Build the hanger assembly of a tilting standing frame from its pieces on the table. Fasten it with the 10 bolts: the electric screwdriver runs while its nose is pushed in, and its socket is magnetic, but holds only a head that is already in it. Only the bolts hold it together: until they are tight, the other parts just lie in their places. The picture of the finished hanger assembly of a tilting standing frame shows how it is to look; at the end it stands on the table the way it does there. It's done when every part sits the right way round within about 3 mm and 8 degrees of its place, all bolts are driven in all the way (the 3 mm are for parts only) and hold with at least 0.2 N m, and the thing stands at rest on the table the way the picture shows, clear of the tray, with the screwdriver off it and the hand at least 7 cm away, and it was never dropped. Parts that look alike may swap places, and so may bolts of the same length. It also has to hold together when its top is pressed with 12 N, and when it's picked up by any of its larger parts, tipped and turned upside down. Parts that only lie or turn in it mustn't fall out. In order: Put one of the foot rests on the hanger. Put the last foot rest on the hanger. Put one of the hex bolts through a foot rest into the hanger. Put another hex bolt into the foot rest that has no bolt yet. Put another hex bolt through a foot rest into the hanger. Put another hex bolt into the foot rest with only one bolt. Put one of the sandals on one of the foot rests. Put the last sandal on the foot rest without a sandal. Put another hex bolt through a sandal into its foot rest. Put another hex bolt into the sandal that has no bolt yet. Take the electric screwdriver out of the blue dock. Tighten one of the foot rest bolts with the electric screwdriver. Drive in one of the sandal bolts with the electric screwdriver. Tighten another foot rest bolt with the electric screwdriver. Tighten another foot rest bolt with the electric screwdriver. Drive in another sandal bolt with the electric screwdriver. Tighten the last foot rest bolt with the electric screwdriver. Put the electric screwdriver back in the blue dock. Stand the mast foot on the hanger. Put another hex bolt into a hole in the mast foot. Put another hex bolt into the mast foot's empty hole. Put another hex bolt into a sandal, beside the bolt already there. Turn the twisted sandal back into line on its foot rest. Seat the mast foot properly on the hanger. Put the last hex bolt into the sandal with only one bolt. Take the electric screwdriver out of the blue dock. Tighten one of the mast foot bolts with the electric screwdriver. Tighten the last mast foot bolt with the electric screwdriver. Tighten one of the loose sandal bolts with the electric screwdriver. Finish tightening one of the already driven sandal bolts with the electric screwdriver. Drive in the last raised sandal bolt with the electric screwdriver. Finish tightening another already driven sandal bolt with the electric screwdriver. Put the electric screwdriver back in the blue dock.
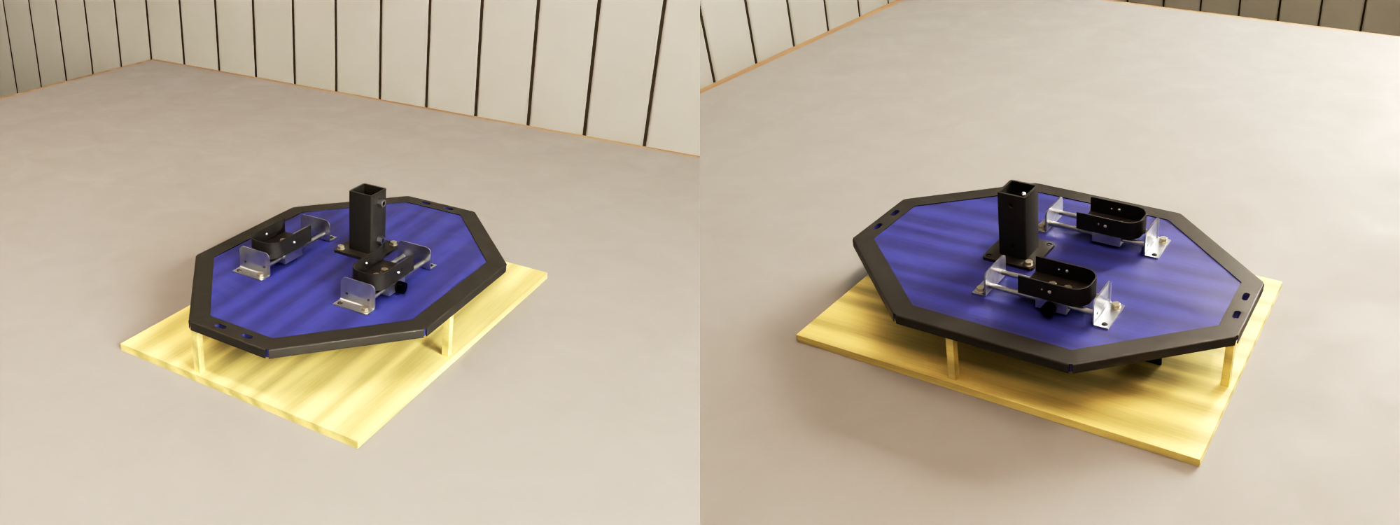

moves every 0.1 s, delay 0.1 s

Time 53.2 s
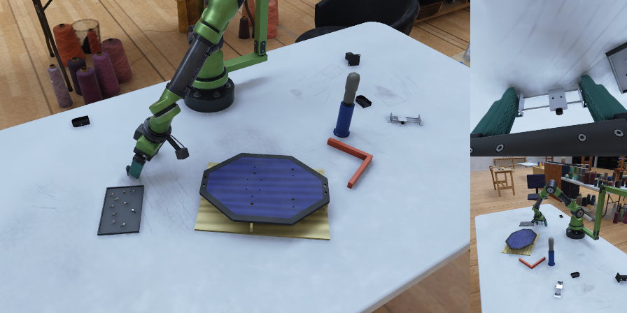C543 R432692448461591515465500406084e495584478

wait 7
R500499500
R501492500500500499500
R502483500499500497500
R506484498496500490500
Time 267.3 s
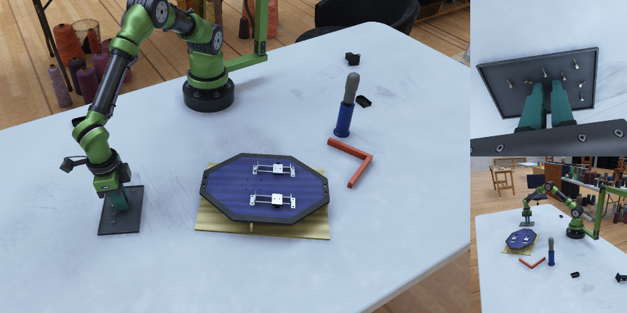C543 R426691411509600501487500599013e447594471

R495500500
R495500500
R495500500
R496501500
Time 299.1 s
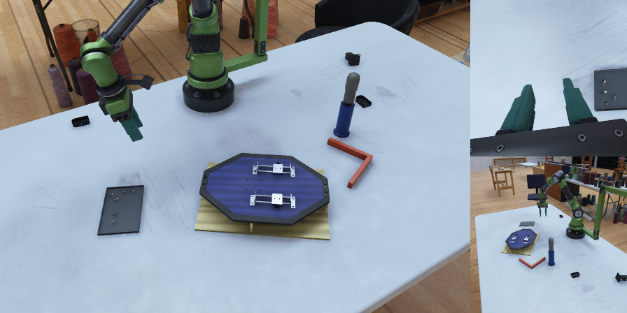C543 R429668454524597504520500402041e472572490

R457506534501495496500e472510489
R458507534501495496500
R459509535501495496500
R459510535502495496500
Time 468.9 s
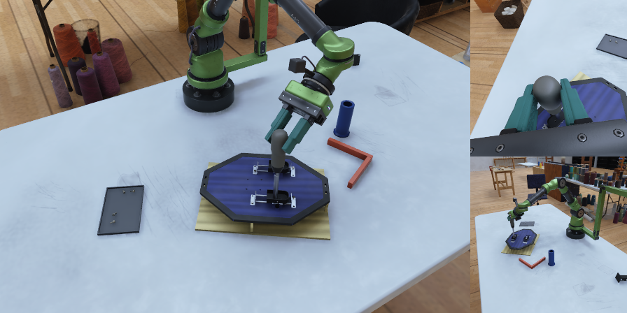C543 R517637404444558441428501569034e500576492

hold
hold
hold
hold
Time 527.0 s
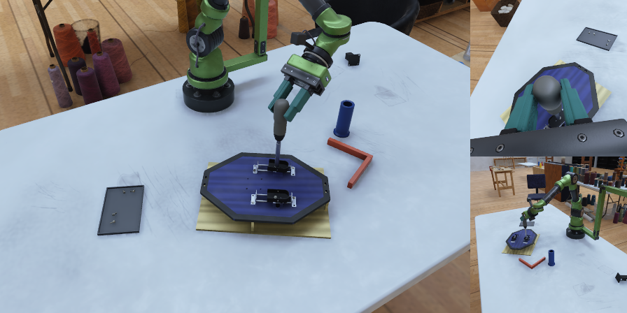C543 R520636429444558441428500569034e502569511

hold
R500500500
R500499499
R500500500
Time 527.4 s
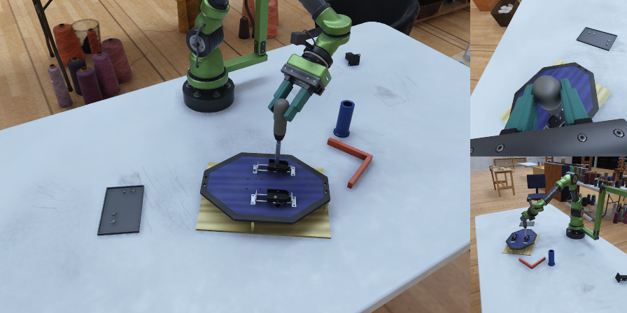C543 R520636429444559441428500569034e502569511

R500501501
R501501502
R502501501
R502501499
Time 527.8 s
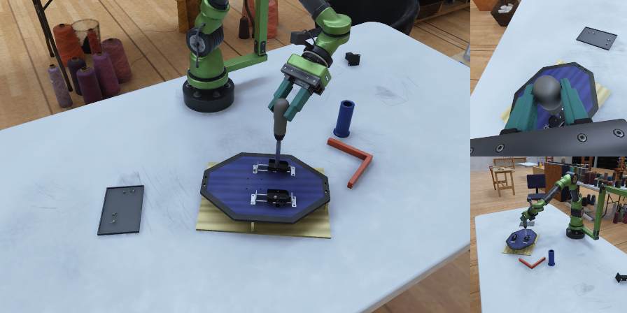C543 R520636429444559441428500569034e502569511

R501501497
hold
R498501498
hold
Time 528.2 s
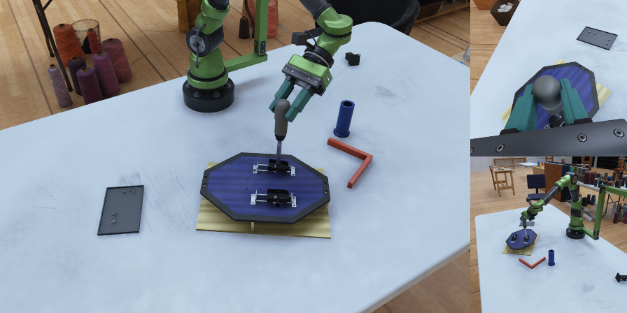C543 R521636428444559442428500569034e502569511

R497501500
R498501501
R499501502
hold
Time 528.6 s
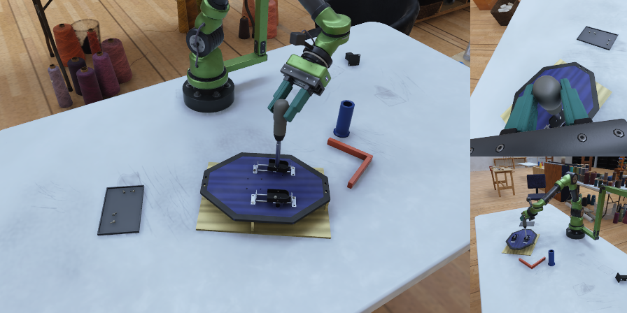C543 R520636428444559441428501569034e502569511

R500501502
R501501500
R501501499
hold
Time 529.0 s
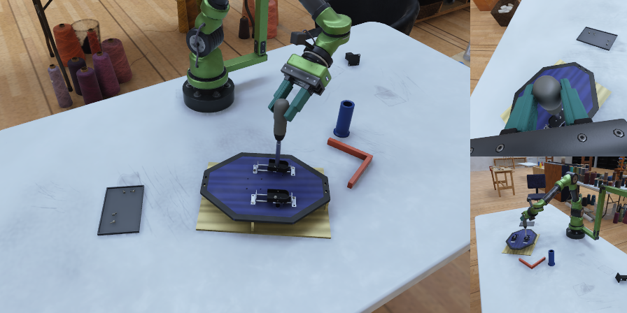C543 R520636429444559441428500569034e502569511

hold
R500502500
hold
hold
hold
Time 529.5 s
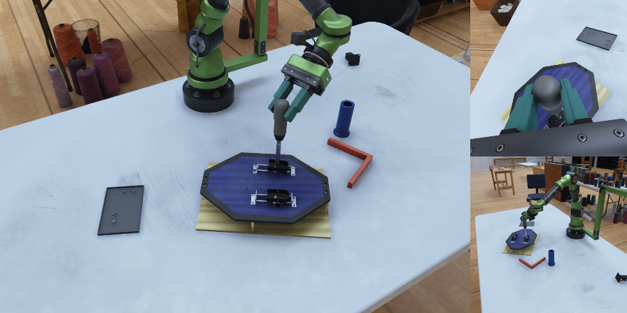C543 R520636428444559442428500569034e502569511

hold
hold
hold
hold
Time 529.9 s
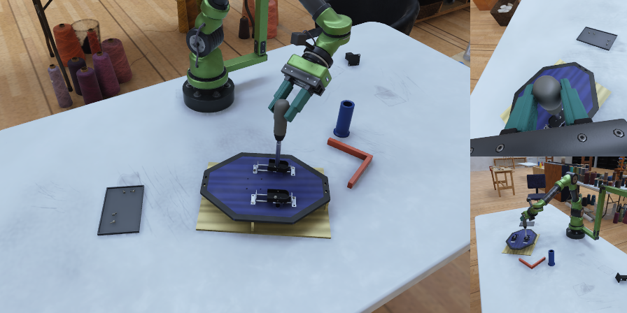C543 R520636428444559442428500569034e502569511

R500500500
R500499501
R501499500
hold
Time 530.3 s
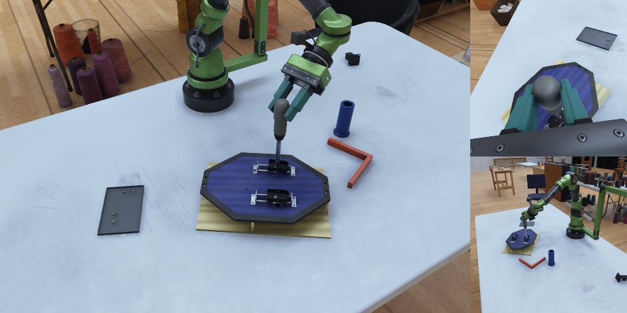C543 R520636429444559442428500569034e502569511

R501500499
R501501499
R501501501
R500500503
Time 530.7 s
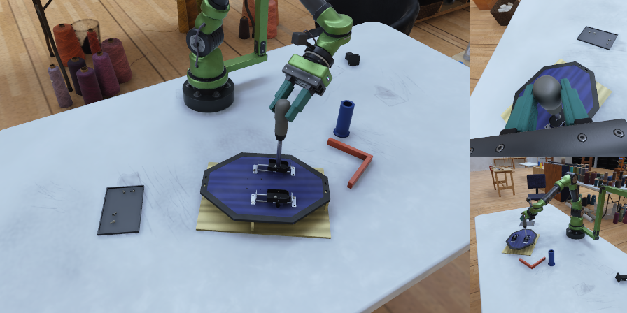C543 R521636428444559442428500569034e502569511

R499500503
R498500502
R497501500
R497501499
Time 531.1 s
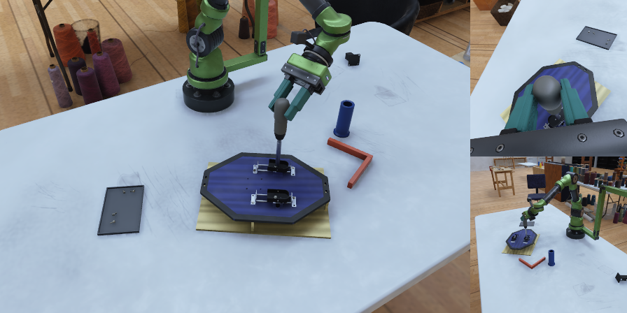C543 R520636429444559441428501569034e502569512

R498501498
R499501497
R501501497
R502501497
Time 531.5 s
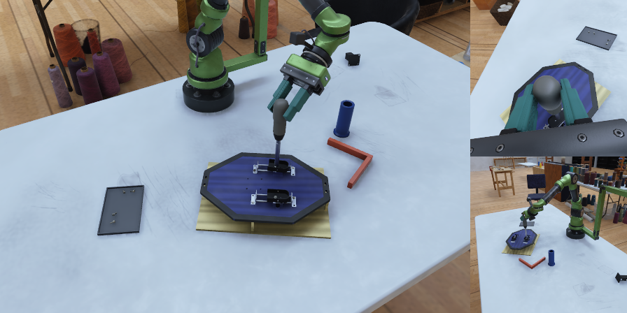C543 R520636429444559442428500569034e501569511

R503501498
R503501500
R500501502
R498501502
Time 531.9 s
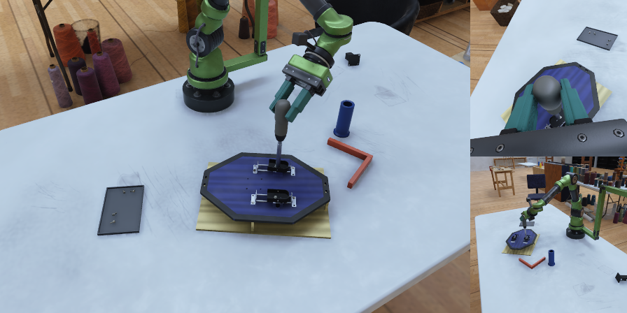C543 R521636428444559442428500569034e502569511

hold
hold
R500502501
hold
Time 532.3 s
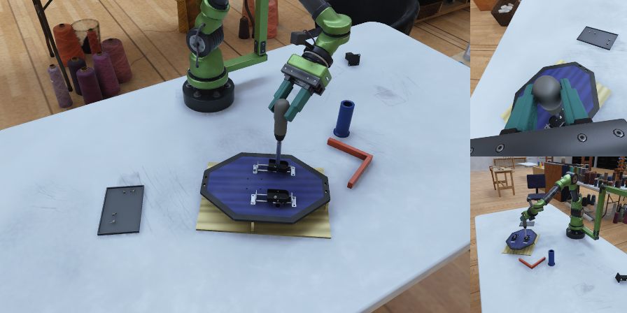C543 R520636429444559441428501569034e502569511

hold
hold
hold
hold
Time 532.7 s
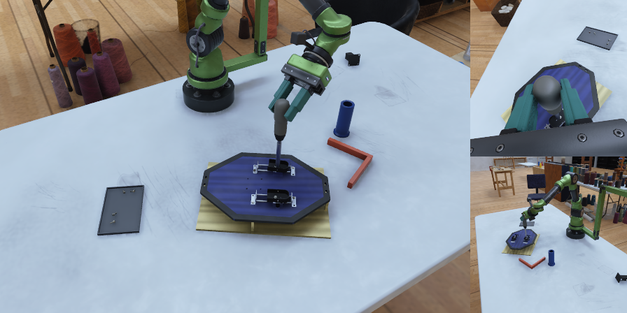C543 R520636429444559441428501569034e502569511

hold
hold
hold
hold
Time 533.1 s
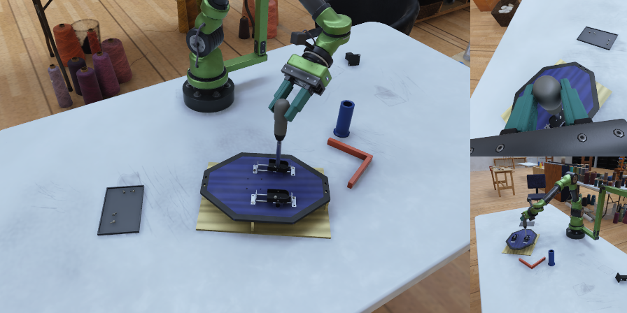C543 R520636429444558441428501569034e502569511

hold
hold
hold
hold
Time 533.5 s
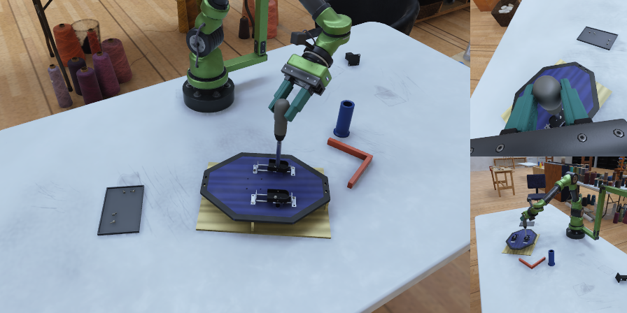C543 R520636429444558441428501569034e502569511

hold
hold
hold
hold
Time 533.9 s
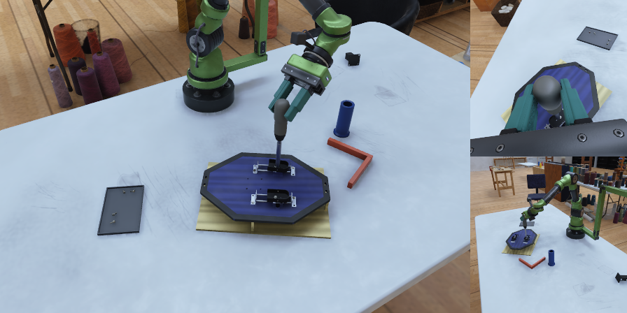C543 R520636429444559441428501569034e502569511

hold
hold
hold
hold
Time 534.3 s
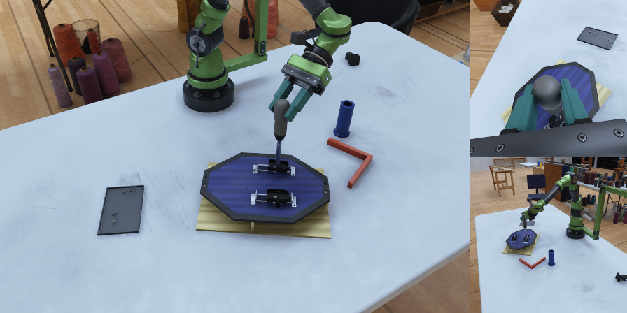C543 R520636429444559441428501569034e502569511

hold
hold
hold
hold
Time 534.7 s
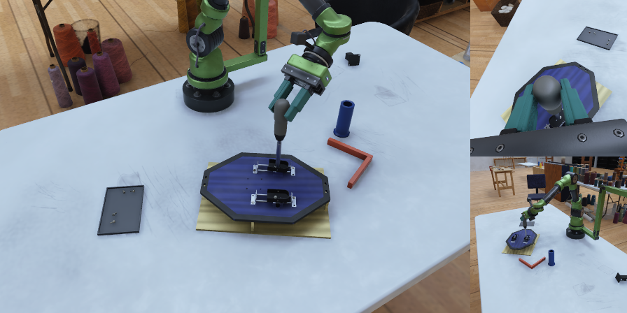C543 R520636429444559441428501569034e502569511

hold
hold
hold
hold
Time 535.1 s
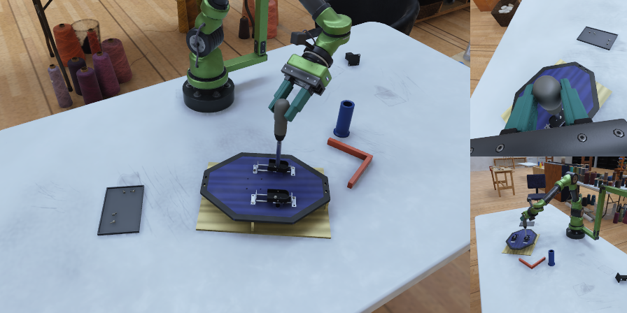C543 R520636429444559441428501569034e502569511

hold
hold
hold
hold
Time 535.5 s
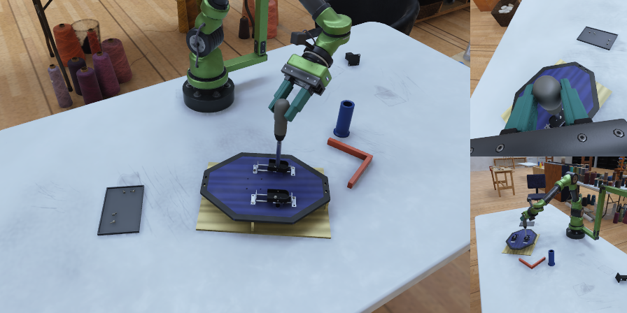C543 R520636429444559441428501569034e502569511

hold
hold
hold
hold
hold
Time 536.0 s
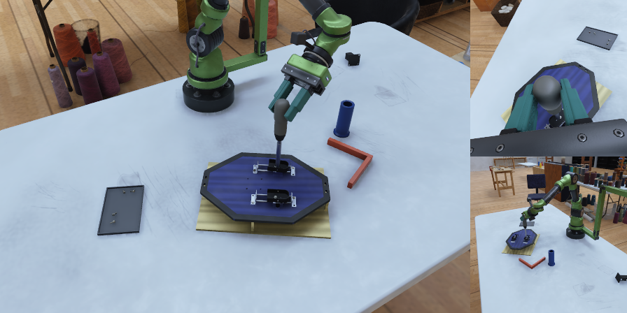C543 R520636429444559441428501569034e502569511

hold
hold
hold
hold
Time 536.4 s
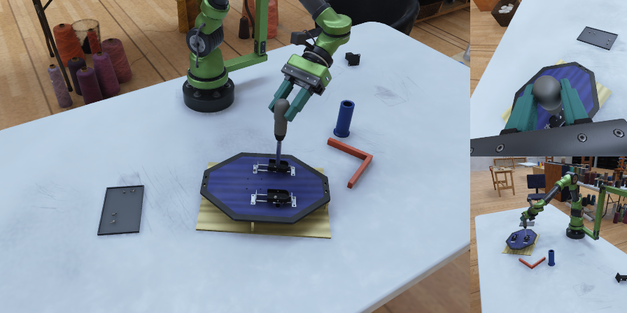C543 R520636429444559441428501569034e502569511

hold
hold
hold
hold
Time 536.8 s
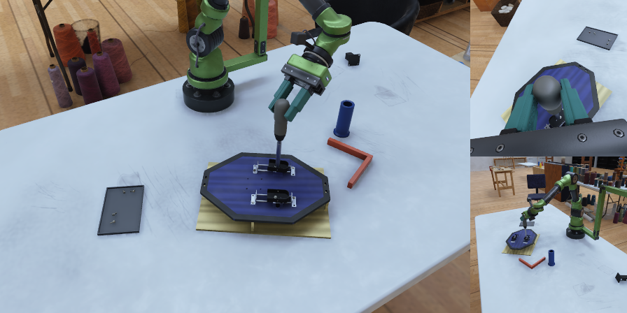C543 R520636429444559441428501569034e502569511

hold
hold
hold
hold
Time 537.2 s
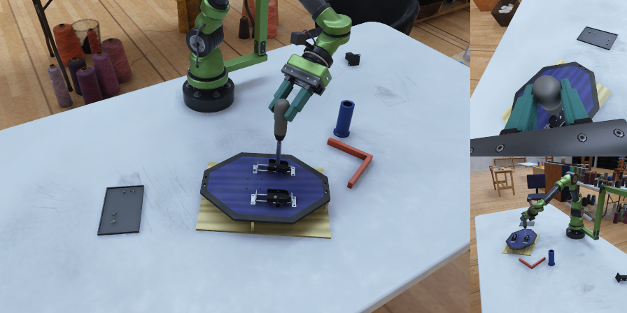C543 R520636429444559441428501569034e502569511

hold
hold
hold
hold
